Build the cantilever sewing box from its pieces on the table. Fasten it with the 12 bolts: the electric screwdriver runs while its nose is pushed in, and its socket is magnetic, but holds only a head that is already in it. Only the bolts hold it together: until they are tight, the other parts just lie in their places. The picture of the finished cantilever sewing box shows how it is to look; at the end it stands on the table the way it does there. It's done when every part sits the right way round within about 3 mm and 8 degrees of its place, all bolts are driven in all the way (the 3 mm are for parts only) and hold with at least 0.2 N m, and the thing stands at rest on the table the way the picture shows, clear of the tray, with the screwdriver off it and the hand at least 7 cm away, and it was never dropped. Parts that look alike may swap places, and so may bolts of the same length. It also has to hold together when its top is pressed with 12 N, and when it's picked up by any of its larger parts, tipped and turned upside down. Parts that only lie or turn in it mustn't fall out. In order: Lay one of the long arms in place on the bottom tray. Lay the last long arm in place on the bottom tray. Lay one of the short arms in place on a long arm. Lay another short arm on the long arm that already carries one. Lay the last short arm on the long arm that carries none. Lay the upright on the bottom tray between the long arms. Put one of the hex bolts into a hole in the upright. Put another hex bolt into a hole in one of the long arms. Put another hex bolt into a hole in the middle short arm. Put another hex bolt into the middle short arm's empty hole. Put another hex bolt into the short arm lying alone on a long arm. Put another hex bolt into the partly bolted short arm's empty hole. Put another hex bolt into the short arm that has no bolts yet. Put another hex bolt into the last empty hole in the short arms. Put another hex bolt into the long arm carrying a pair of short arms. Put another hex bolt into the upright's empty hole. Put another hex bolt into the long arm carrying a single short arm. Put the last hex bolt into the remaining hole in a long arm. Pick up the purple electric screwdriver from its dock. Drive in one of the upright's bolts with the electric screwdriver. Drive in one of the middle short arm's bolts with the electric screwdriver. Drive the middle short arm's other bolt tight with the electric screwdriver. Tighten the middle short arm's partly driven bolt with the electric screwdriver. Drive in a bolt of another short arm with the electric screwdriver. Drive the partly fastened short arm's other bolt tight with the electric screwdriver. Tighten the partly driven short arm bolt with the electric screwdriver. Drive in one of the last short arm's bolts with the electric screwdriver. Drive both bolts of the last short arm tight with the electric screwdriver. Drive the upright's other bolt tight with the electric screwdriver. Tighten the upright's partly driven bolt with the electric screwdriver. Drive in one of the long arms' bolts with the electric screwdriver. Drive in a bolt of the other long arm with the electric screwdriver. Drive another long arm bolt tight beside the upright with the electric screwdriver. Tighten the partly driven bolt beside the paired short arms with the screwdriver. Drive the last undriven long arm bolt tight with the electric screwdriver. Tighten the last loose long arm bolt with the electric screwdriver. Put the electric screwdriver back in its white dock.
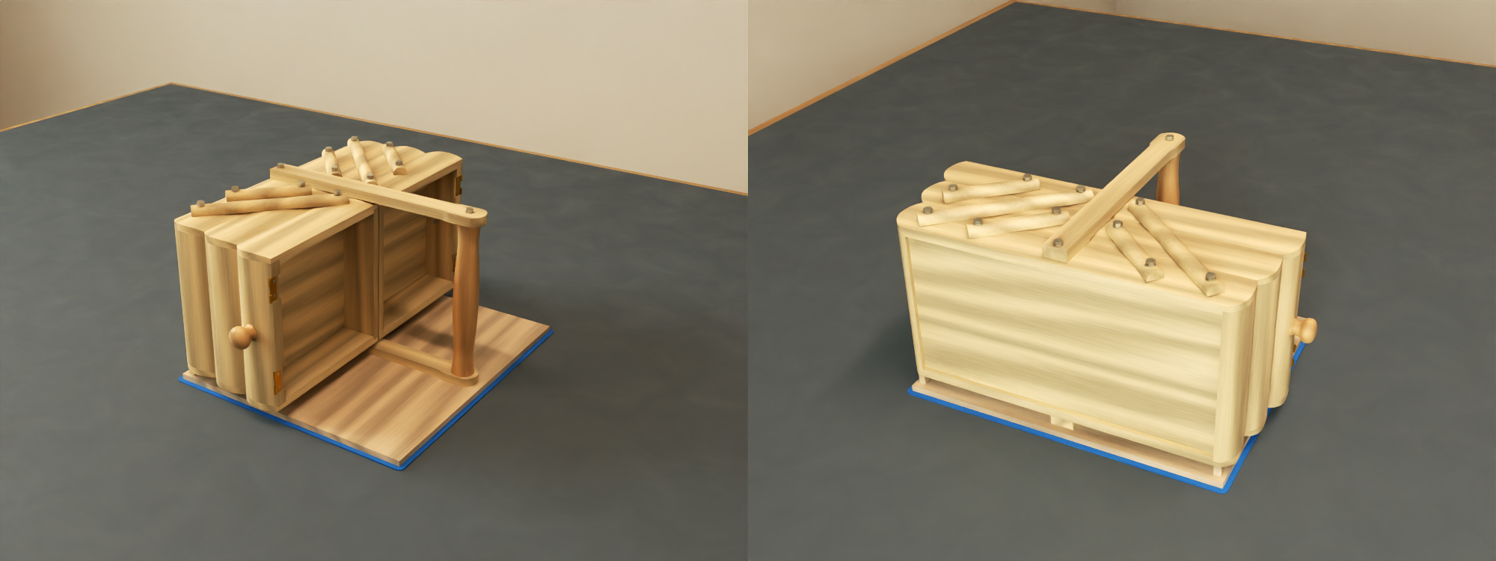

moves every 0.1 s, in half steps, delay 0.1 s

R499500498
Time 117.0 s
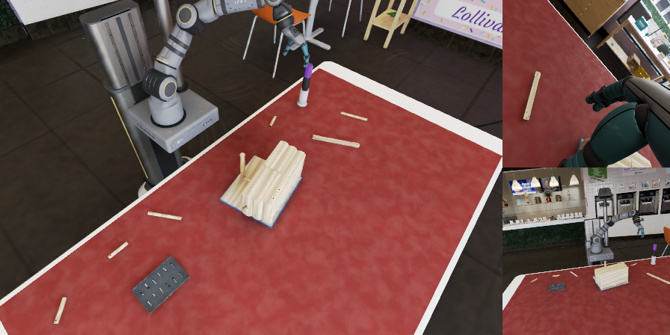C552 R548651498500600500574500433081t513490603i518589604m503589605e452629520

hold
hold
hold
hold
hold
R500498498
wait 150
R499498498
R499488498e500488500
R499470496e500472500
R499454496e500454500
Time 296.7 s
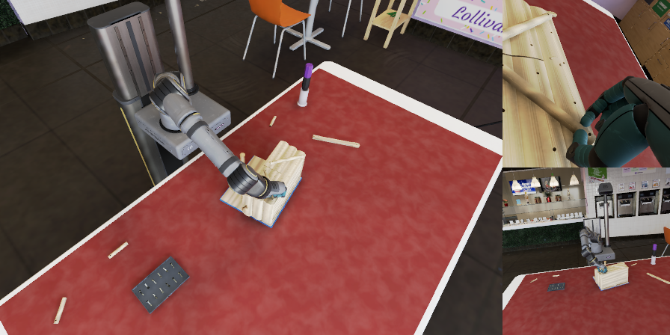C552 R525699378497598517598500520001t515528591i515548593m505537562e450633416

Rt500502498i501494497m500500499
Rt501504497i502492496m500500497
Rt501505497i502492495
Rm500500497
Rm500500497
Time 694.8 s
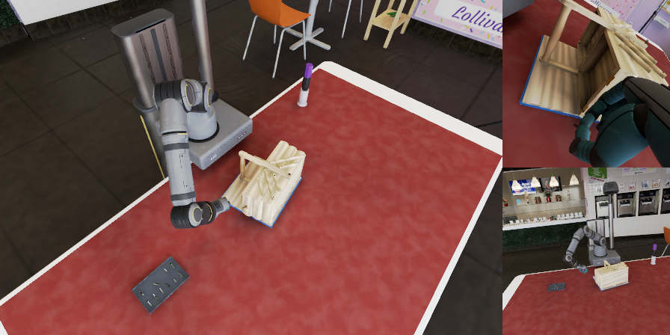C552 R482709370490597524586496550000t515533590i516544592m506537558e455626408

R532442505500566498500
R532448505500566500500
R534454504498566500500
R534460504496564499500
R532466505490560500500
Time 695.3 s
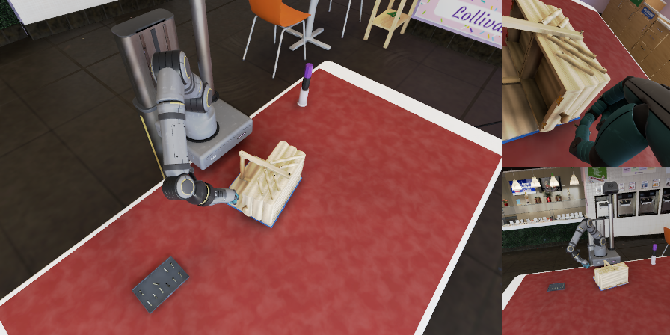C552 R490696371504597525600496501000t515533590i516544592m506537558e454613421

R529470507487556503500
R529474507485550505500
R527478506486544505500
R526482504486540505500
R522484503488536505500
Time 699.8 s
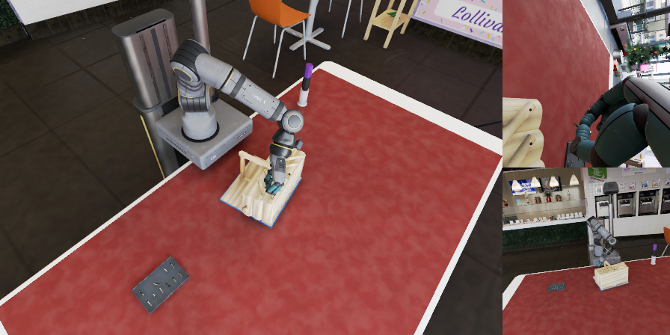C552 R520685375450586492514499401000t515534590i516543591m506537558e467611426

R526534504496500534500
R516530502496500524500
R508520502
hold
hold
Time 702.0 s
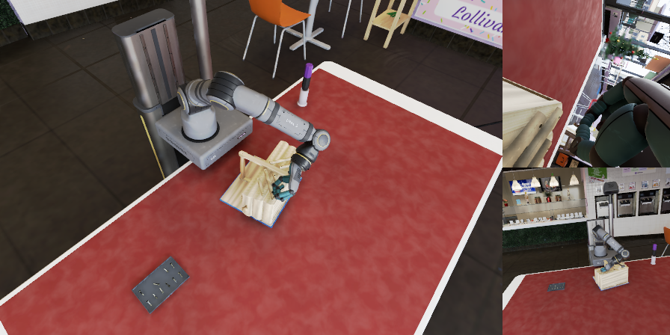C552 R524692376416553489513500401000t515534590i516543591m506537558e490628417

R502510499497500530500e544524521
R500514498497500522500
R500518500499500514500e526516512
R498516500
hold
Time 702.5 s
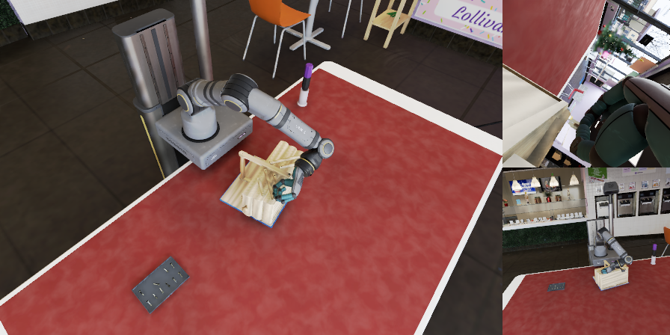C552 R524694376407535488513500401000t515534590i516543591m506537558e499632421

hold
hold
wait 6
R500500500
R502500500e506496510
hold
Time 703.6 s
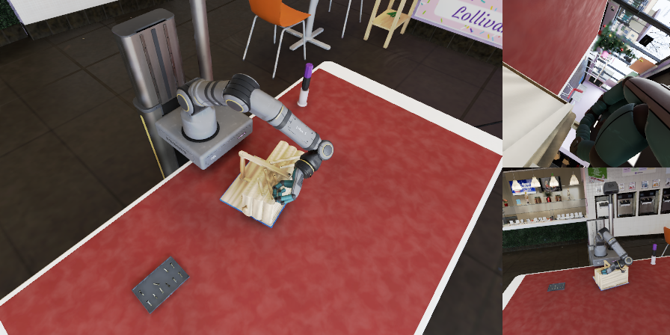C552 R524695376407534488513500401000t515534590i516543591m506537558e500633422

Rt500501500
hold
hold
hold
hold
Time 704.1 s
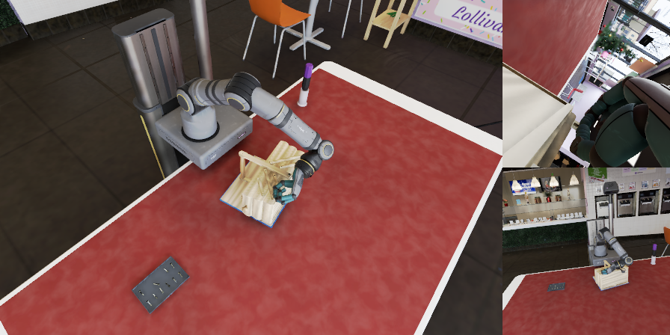C552 R525695376407534488513500401000t515534590i516543591m506537558e501632423

hold
R498500500
R498504500
hold
hold
hold
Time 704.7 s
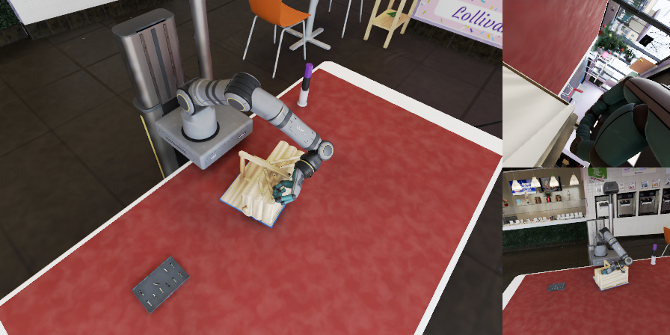C552 R525696376407534488513500401000t515534590i516543591m506537558e501633423

hold
hold
hold
hold
hold
hold
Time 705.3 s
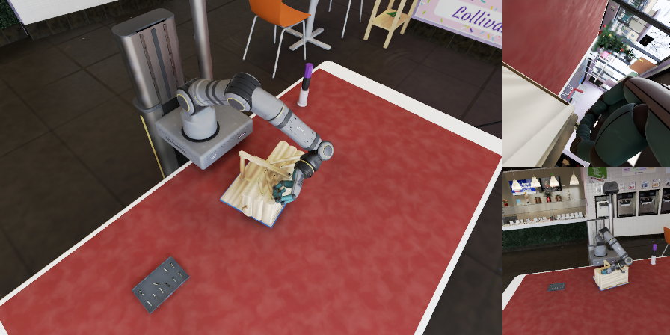C552 R525696376407534488513500401000t515534590i516543591m506537558e501633423

hold
hold
Rt500501499
R500498500
R500496498
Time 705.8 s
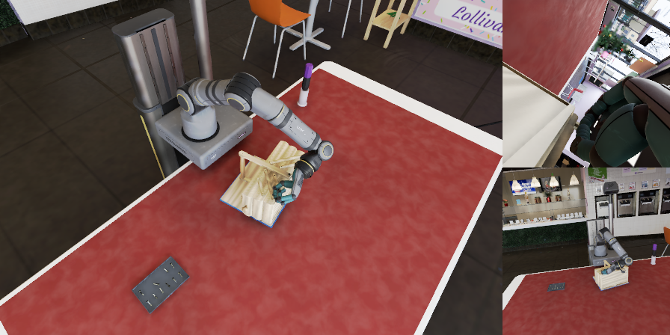C552 R525696376407534488513500401000t515534590i516543591m506537558e501633423

hold
R500498498
hold
hold
hold
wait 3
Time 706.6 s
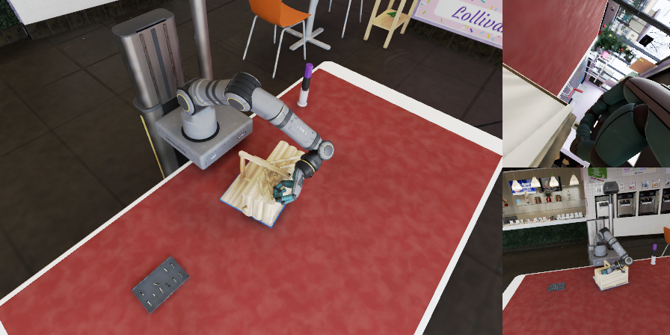C552 R525695376407534488513500401000t515534590i516543591m506537558e501633423

hold
hold
hold
R500502500
R498504500
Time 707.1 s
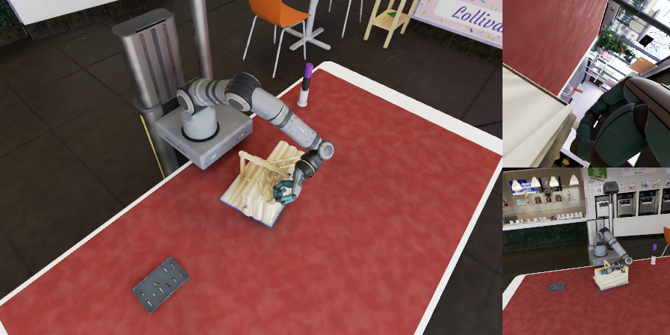C552 R525695376407534488513500401000t515534590i516543591m506537558e501633423

R498504500
hold
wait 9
R500500498
R500502498
hold
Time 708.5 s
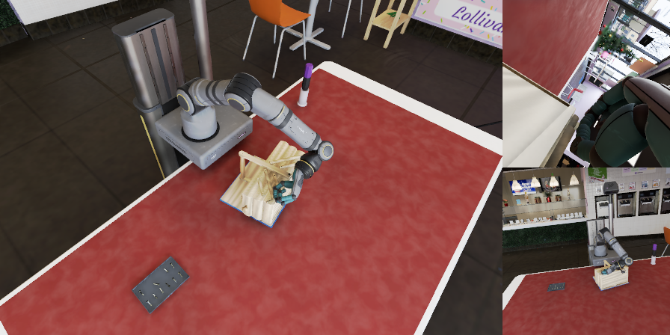C552 R525696376407534488513500401000t515534590i516543591m506537558e501633423

R498502500
hold
hold
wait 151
R500488500
R498472500
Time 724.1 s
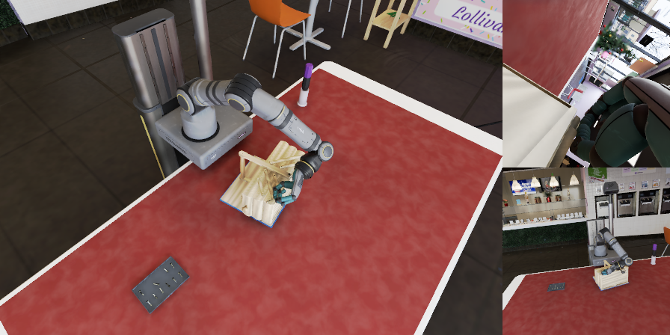C552 R525697376407534488513500401000t515534590i516543591m506537558e501633423

R498454500501500496500
R496444499500502490500
R490446498503508472500
R482458498506514450500t500498500i500503500m500500502
R472468497506518432500t500496501i500505501
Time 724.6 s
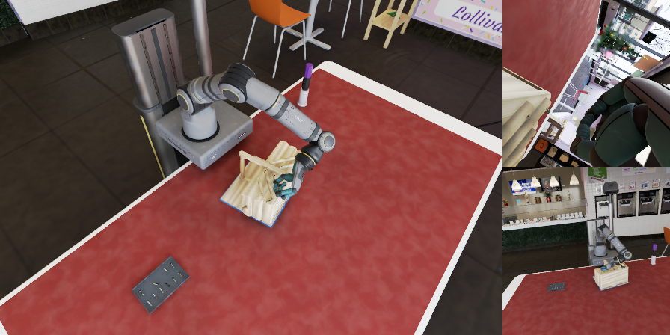C552 R524687376411544490511500401000t515534590i516543591m506537558e497626425

R467474498504520423500i499506501
R465478500500522420500m499500503
R465482500499522419500
R465486500496522421500t500499500
R465488500494522421500
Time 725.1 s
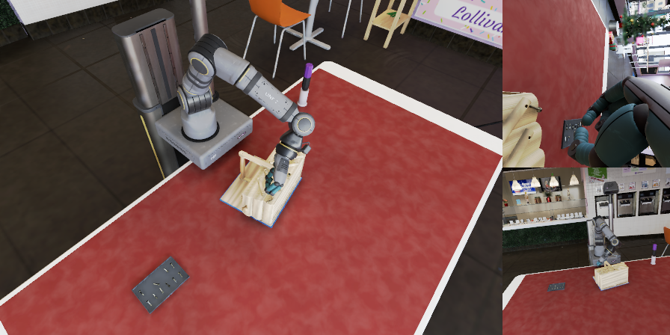C552 R518683376451587502495500400000t515531591i515549592m505537562e478610432

R467492500493520426500
R471496499491518432500
R478502499493514445500
R484506500492512457500
R490506500494506472500
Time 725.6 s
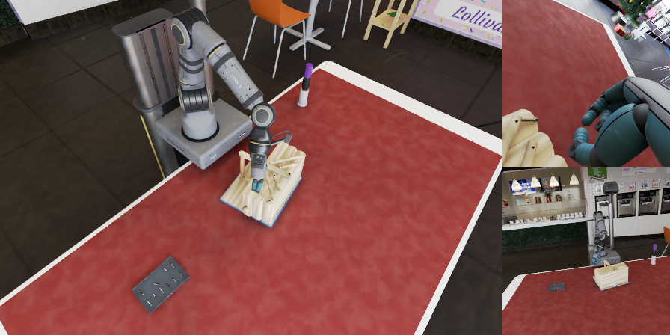C552 R513683376502600500481500402000t515530591i515549592m505537562e465601451

hold
R498502500
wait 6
R500500498
hold
hold
hold
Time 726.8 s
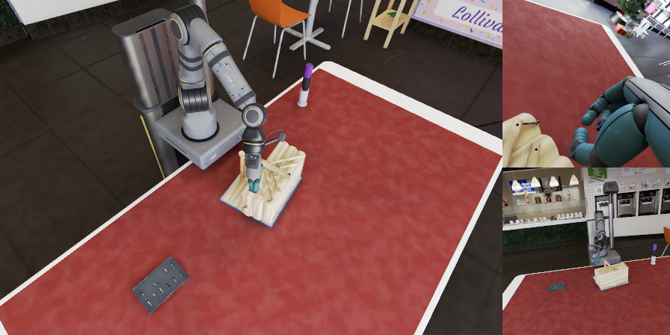C552 R512684376510599498479500402000t515530591i515549592m505537562e463601455

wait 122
R500500498502494499500
R503498495503482497500
R507502489503466495500t500499500
R510508486504448491500
R512518482507438489500
R513524480507436489500
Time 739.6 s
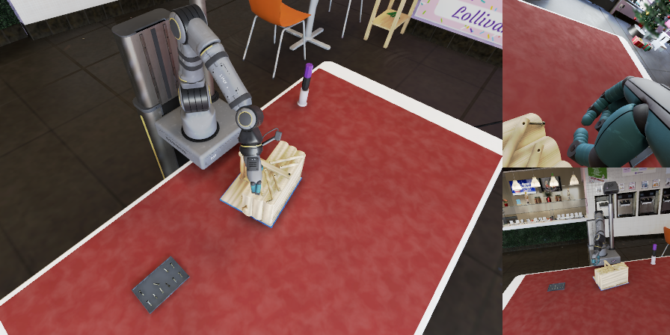C552 R514684376513599502498503400001t515530591i515549592m505537562e463601455

R511526478507438489500
R511530478508438492500
R514532477508438492500e486520421
R515534481508444492500
R512530484508454492500
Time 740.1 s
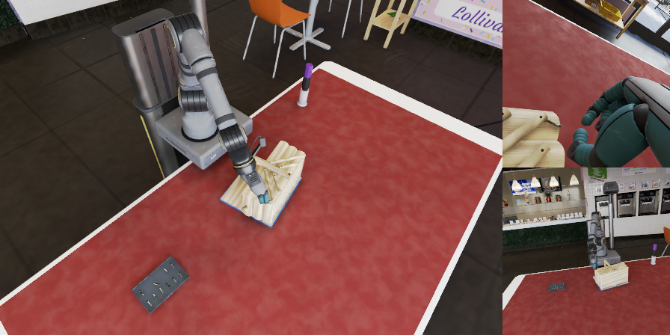C552 R516691372515597517545508411001t515529591i515549592m505537562e462602444

R508520492505470495500
hold
R502504499
hold
hold
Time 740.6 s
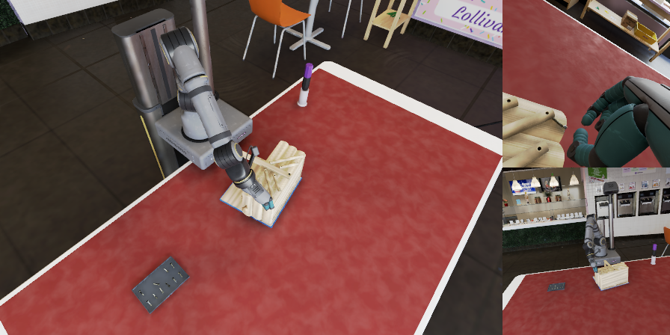C552 R518695370514596523564509424001t515529591i515549592m505537562e459606434

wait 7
R507504506
R519510515
R524518520
R519526515500502500500
R510524509
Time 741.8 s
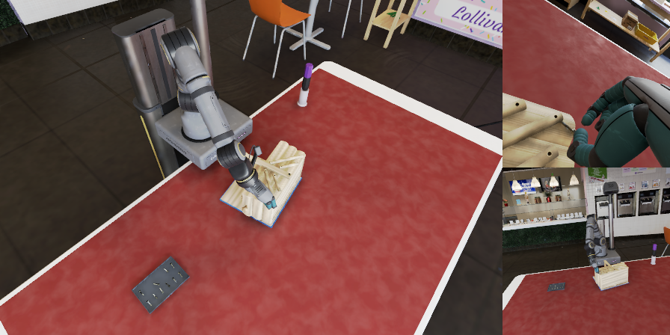C552 R520697372514596523564509424001t515529591i515549592m505537562e460606434

R505516503
hold
R500500498
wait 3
R500500500
R500502500
R500504500
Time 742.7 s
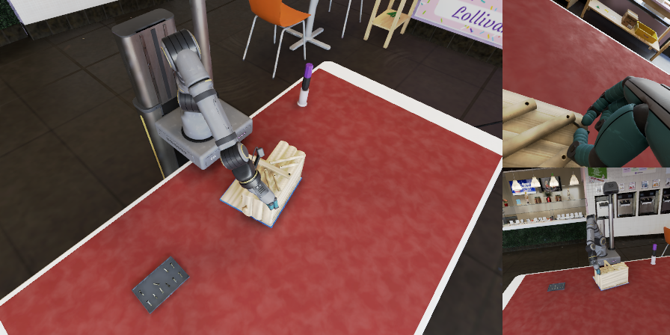C552 R522700373515596523563509423001t515529591i515549592m505537562e460607432

hold
R500506500i500501500
hold
R500504500
hold
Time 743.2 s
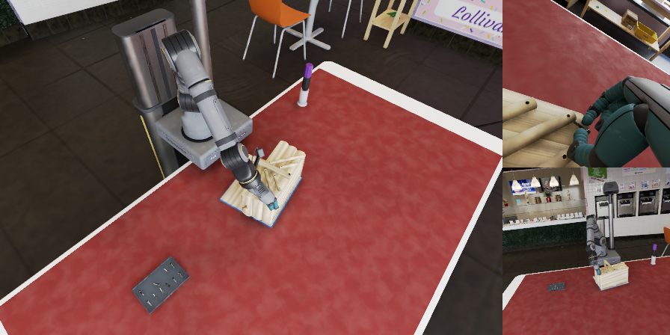C552 R522700373515596523563509423001t515529591i515549591m505537562e460607432

Rt500501499i500500501
Rt500503498i500498499m500500498
Rt500504498i500497499m500500497
hold
R500500500m500500497
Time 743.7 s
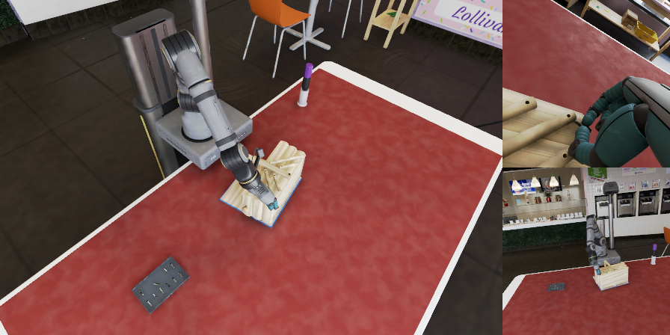C552 R522701373515596523563509423000t515532589i516547590m505537560e460607432

Ri500499500m500500497
Rt500501500i500499500
Rt500501500m500500497
Rt500502500i500499500
Rm500500498
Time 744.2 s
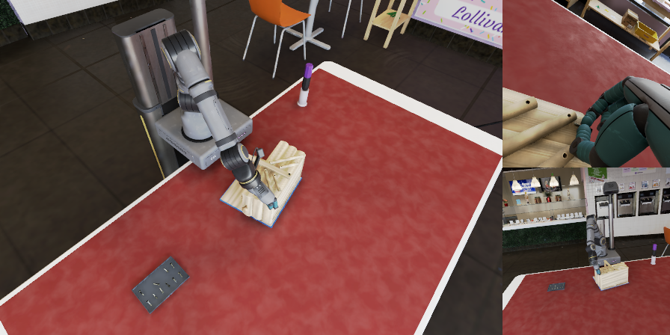C552 R522701373515596523563509423000t515534589i516546590m505537556e460607432

Ri500499500m500501498
R500500498
hold
R500502498i500498500
hold
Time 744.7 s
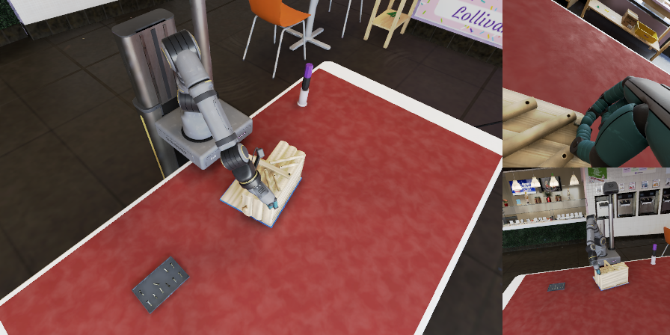C552 R522700373515596523563509423000t515534589i516546590m505538554e460607432

R500504500
Rt500502500m500500501
hold
hold
hold
Rt500502499
R500502500
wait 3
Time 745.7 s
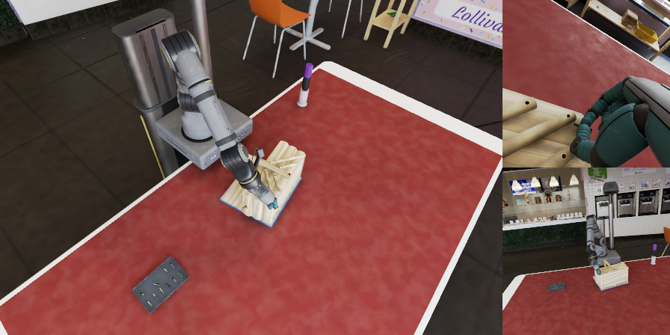C552 R522700373515596523563509423000t515534589i516545591m505538555e460607432

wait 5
R500498500
R500488500t500501500i500499500
R500476500m500499501
R500470498
R500474498m500499502
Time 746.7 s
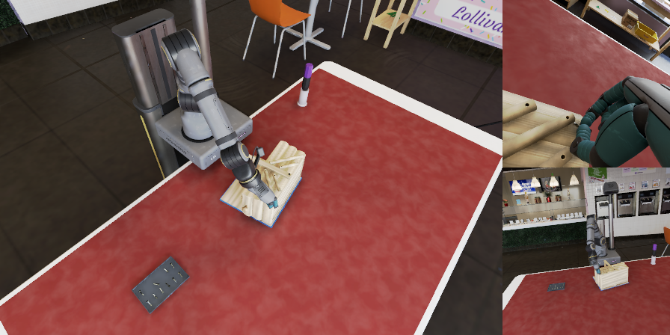C552 R522699373515596523563509423000t515534590i516545591m505537555e460606433

hold
R500494500
hold
Rm500500501
hold
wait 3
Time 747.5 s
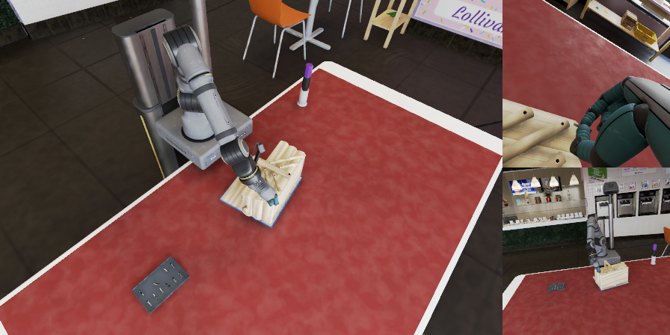C552 R522695373515596523563509423000t515534590i516545591m505536557e460605435

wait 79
R500498498
R504486499498494501500
R512472501495486505500
R526462504489472510500
R539460507485458513500
R553464511480448514500
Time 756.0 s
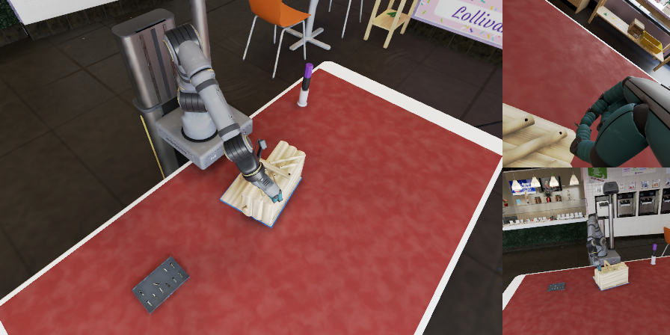C552 R524691374508598520571509430000t515534590i516545591m505536557e461605437

R559470512478446513500
R563476511477444511500
R567480512477444509500
R569484512476444507500
R569486512474444506500
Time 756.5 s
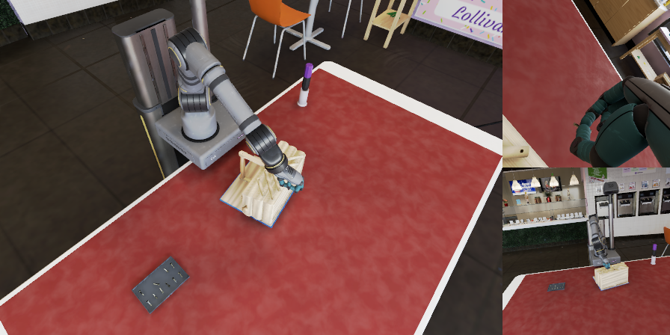C552 R538685376494600503593507465000t515534590i516545591m505536557e465606434

R569488514472444504500
R568490516473444500500
R568492516474444498500
R566494516474446496500
R565496513475446492500
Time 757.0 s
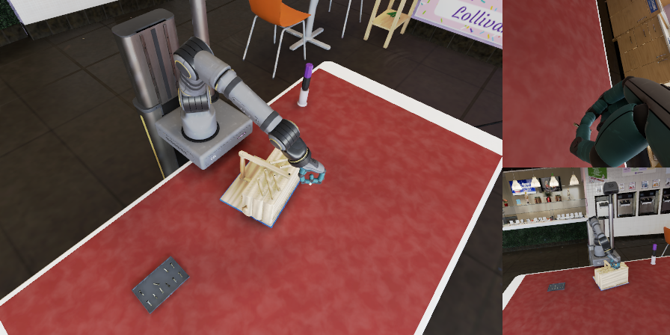C552 R553682378496598480600506507000t515534590i516545591m505536557e469610428

R561500512478448491500
R557500509478450489500
R553502509480452489500
R552502508480454487500
R549506510482454488500
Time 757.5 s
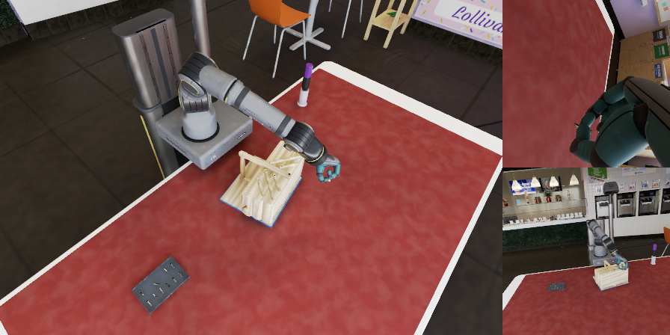C552 R567682381514592465589504545000t515534590i516545591m505536557e472616420

R549506510483456486500
R547506509485456484500
R545508509487458485500
R542512506488458483500
R540516505490458483500
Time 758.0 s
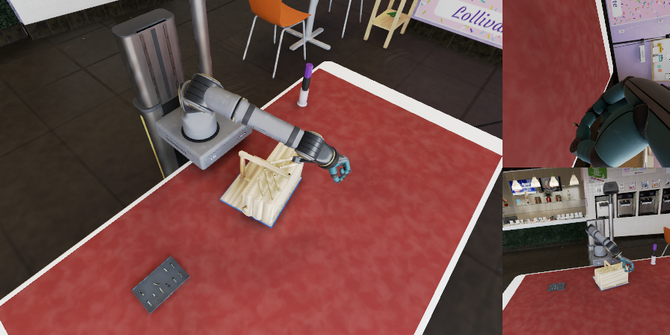C552 R579684383537585462569502572000t515534590i516545591m505536557e475625411

R538518503490460483500
R534522502492460484500
R531526501492462484500
R520528503495470486500
R514526503496482489500
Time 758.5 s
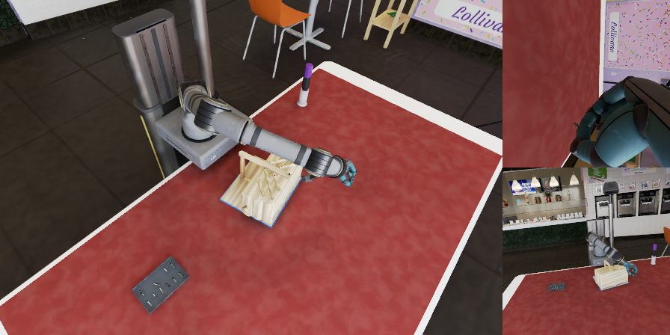C552 R588688384558577472543501590000t515534590i516545591m505536557e480639404

R506518501499492494500
R502508500
hold
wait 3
R500500500
B497497500
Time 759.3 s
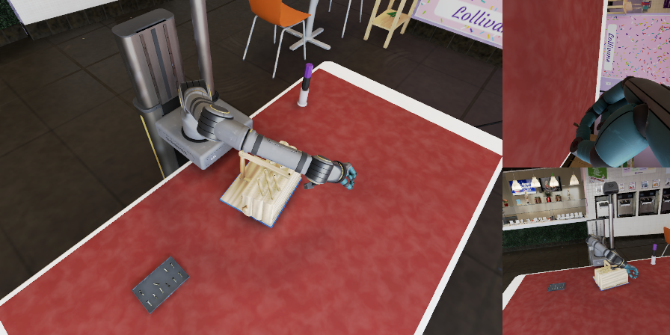C552 R589691384562574475538500592000t515534590i516545591m505536557e482644403

B491489500
B482478500
R492496498500500500500 B474468499
B468461499
B463455499
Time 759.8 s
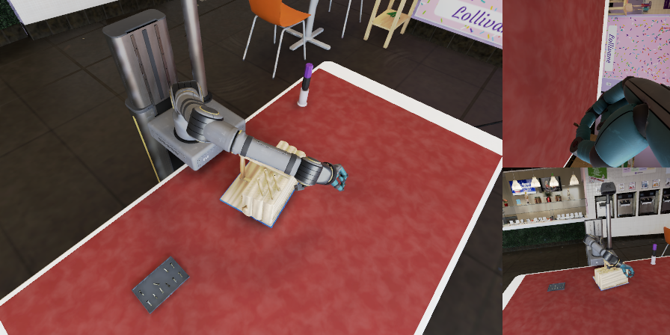C552 R579692383562575475538500592000t515534590i516545591m505536557e471644401

R500498500 B460451499
B458449499
B459450499
B462453499
B467458500
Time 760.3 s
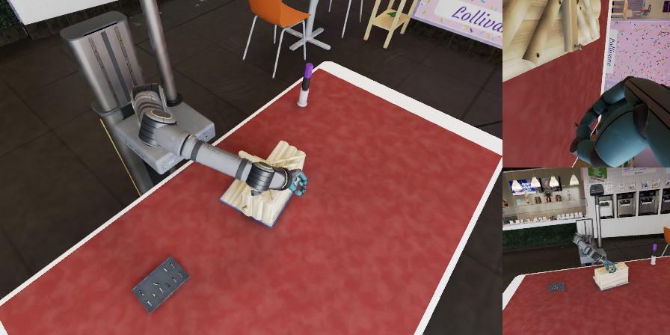C552 R547691377561575474538500592000t515534590i516545591m505536557e439644396

B472466500
B480476500
B489486499
hold
hold
